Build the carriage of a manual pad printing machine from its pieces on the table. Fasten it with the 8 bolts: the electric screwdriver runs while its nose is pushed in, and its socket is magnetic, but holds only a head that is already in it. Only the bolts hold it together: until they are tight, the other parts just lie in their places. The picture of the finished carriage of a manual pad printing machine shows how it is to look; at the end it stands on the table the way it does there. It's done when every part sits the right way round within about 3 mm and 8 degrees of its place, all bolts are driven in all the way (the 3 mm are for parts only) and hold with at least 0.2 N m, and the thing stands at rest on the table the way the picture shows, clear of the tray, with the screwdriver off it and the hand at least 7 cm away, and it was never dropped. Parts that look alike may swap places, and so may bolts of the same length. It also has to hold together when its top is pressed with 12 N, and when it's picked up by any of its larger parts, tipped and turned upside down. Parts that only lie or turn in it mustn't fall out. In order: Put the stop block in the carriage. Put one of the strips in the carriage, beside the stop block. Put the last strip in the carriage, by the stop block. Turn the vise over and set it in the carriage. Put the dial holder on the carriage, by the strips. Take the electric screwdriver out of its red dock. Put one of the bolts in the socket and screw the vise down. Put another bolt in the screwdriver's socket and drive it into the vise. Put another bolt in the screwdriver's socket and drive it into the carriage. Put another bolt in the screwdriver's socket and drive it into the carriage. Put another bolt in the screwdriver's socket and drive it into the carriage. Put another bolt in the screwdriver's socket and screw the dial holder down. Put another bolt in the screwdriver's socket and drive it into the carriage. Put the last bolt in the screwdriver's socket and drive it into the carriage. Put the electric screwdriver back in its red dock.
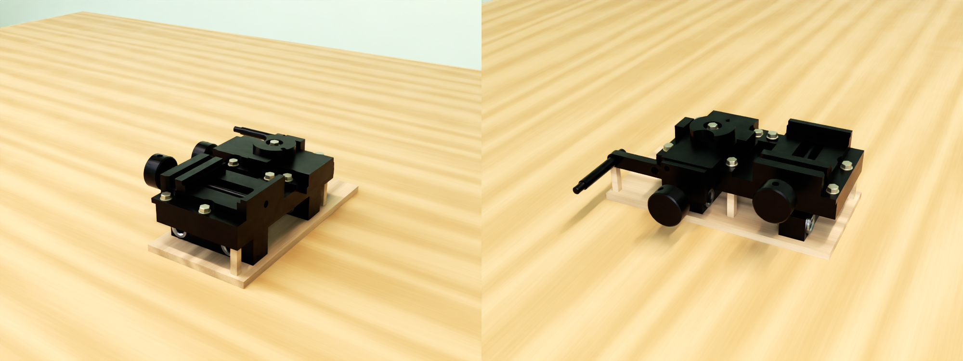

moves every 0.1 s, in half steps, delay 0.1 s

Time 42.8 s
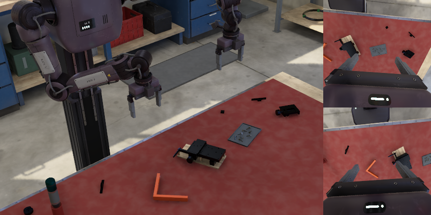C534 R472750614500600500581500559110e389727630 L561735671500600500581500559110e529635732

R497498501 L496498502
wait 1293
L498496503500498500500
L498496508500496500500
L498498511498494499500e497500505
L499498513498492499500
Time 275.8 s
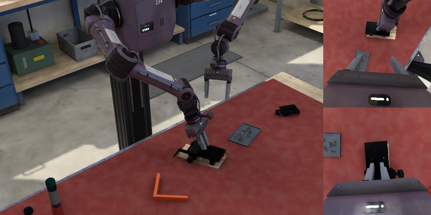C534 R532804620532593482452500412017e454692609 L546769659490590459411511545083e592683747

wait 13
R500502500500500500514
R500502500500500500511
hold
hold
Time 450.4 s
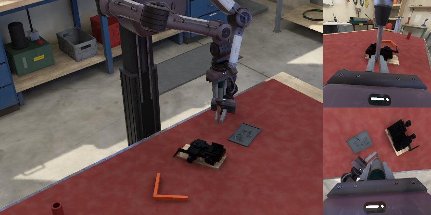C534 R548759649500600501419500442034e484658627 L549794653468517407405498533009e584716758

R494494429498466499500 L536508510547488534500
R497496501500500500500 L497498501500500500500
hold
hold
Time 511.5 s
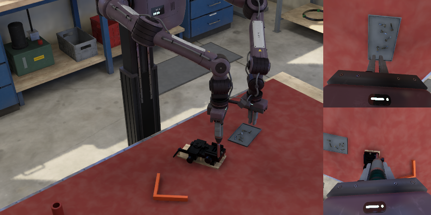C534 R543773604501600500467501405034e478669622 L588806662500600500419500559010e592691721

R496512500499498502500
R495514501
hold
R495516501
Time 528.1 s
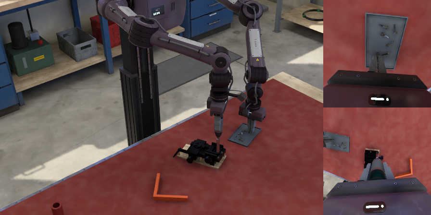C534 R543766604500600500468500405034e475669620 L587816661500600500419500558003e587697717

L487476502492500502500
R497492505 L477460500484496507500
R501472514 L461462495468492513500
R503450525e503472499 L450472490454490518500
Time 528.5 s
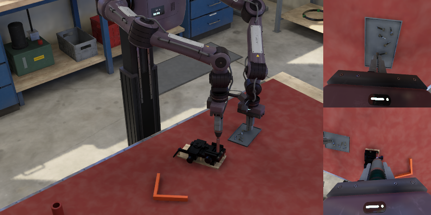C534 R543765605500600500468500405034e474667620 L583811660497600491418503557003e594694728

R502432539e500450500 L445478490447488522500e524510599
R500426554e501438503 L448478489443488524500
R502434567e504444505 L449476488442490526500
R499458579e508460510 L448478489444490527500
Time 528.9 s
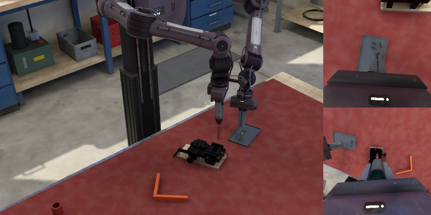C534 R544751614500600499468500405034e473655620 L572806658483586453412509547003e597696748

R502476585e515470514 L449476488443490528500
R503492591 L450476490443492528500
R506498593 L451470491443492528500
R505506592e531496519 L448472489445494529500
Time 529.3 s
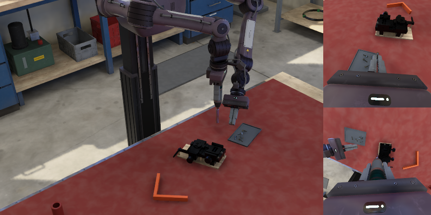C534 R545747634500600499468500405034e477652622 L561801656472555421407507537003e592705758

R504516582501502498500e535492524 L445472490450496528500
R503526568 L445476490458496523500
R500532542500500500500 L458488481473498514500
R501528522 L471496475487500506500
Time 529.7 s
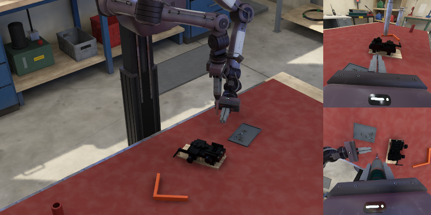C534 R547752650500600500467500405034e483653626 L550796653468519407405500533003e581718757

R499514506 L485498482
R497502501
L497500501500500500500
hold
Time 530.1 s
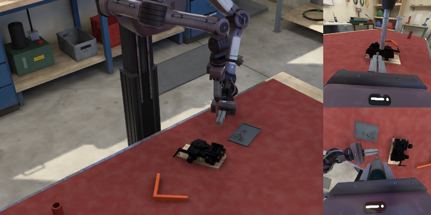C534 R547755651500600500467500405034e484654627 L548795650468515407405500533003e580720756

L496498502
hold
hold
hold
hold
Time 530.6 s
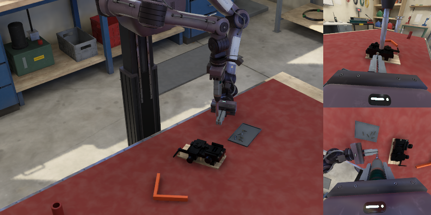C534 R547755652500600500468500405034e484654627 L548795650468515407405500533003e580720756

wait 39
R498500499
R502504497
R505508496500502500500
R506508494500504500500
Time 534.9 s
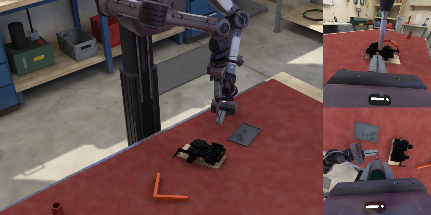C534 R548756651500600500467500406034e485655627 L548795650468515407405500533003e580720756

R503508495
R498506499
R497504501
hold
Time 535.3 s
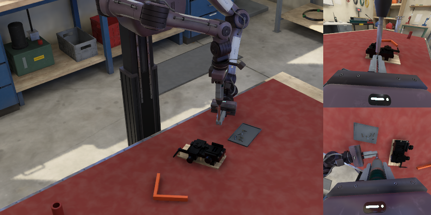C534 R549759650500600500466500406034e486657628 L548795650468515407405500533003e580720756

hold
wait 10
R495496501
R495500501
R495502501
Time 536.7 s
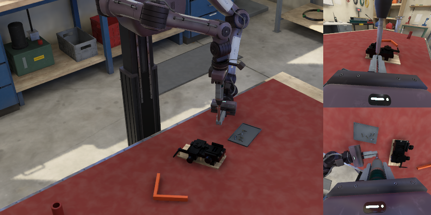C534 R549759650500600500466500406034e486657628 L548795650468515407405500533003e580720756

R497504501
R497502501
R497500501500490500500
R498500499500488500500
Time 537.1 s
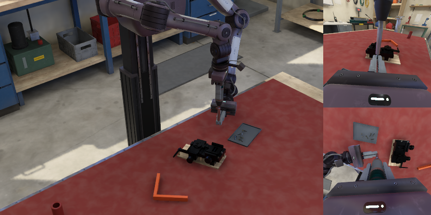C534 R549760650500600500469500405034e486657628 L548796650468515407405500533003e580720756

R497498501500510500500
R496498502498524499500
R496498502498500499500
R496498502501480498500 L497496501
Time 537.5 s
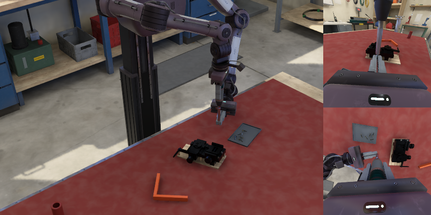C534 R549760650500600499465500406034e486658628 L548796650468516407405500533003e580720756

R495498501501500498500
R496498500500520500500
R497498498500500500500
R497498498500480500500
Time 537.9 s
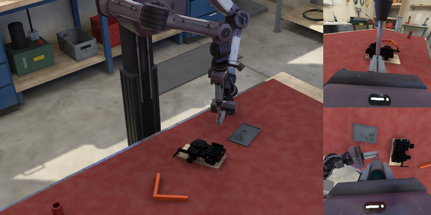C534 R549760650500600500462500407034e485658627 L548795650468516407405500533003e580719756

R497500498500500500500
R497500501498524499500
R496498500498512499500
R496498500500490500500
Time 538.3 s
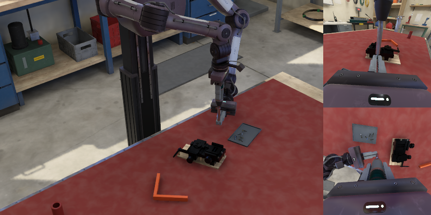C534 R549760650501600500461500408034e485658627 L548795650468516407405500533003e580719756

hold
hold
R496500502498498499500
hold
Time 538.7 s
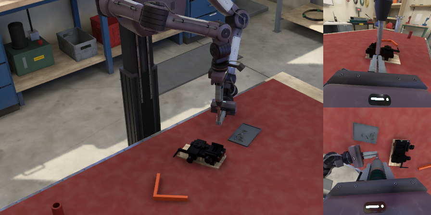C534 R549760650500600500465500406034e485658627 L548795650468516407405500533003e580720756

hold
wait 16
L497496501500500500514
L497496501500500500513
hold
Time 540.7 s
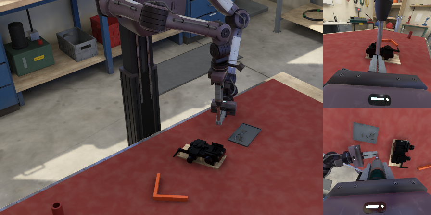C534 R549760650501600500466500406034e485658627 L548796650468516407405500533003e580719756

hold
hold
hold
hold
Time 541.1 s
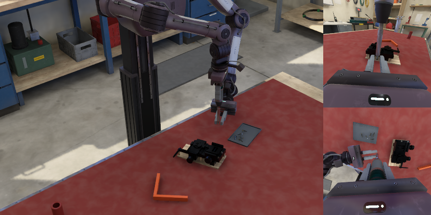C534 R548760650501600500466500406034e485658627 L548795650468516407405500533016e580719756

hold
hold
L497500501
hold
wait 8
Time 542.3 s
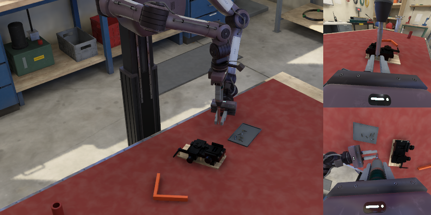C534 R549760650501600500466500406034e485658627 L548795650468516407405500533016e580719756

hold
hold
hold
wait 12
R489494487 L501498510501498503493
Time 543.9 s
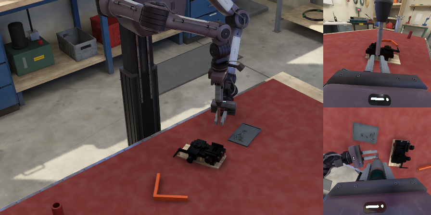C534 R549760650501600500466500406034e485658627 L548795650468516407405500533016e580719756

R477488465 L509496527506498509500
R462490439 L516498528521494522500
R449500419e452488471 L518502509540488541500
R442508411500498500500 L516506493553480556500
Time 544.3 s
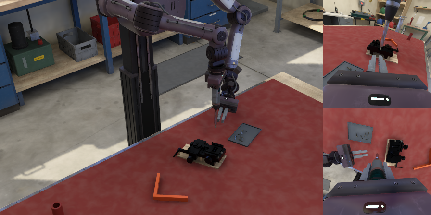C534 R541760638501600500466500406034e477656622 L552796654469525408406477525008e584715761

R442510411 L515508488558474559500
R446510416500498500500 L512508491558470559500
R451510423 L510506495557464556500
R462514444 L509504496557458553500
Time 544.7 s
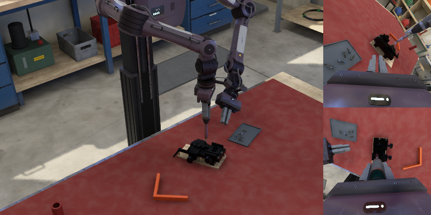C534 R530763619501600500467500406034e465656616 L555798652472551418426435485008e588710762

R476524471 L509504494554454549500
R486522489497498501500 L510506495553450547500
R494510499 L510506495552446546500
R499498502500500500500 L509506496552442541500e500504462
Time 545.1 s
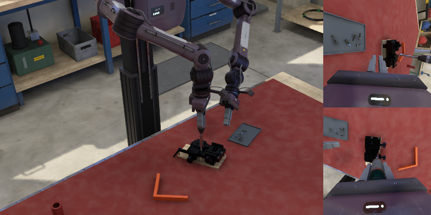C534 R527767614501600499468499405034e463658615 L557799650478572434468431435008e589709759

R498496503 L509506496551438536500
L510504495548434532500
L509504496548430529500
R497496501 L509502496546428524500
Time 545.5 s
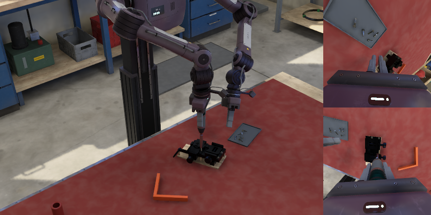C534 R527767614500600500468500405034e463658615 L560800649485588455523459412008e587712750

L509502496545426518500
L512504496543426514500
L512504496539424510500
L512504496537422504500
